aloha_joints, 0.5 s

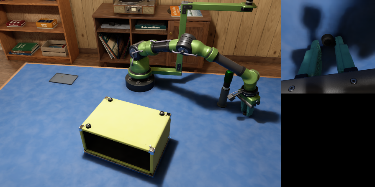R joints -51 61 32 62 -39 65 -60, 199 555 19, -11 18 -98, -86 -51 0, 27. Camera 1140 166 814, -78 -11 -61, -13 99 -1
[-0.889, 1.072, 0.559, 1.076, -0.684, 1.131, -1.055, 0.29]

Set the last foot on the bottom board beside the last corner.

[-0.889, 1.072, 0.558, 1.083, -0.683, 1.123, -1.049, 0.18]
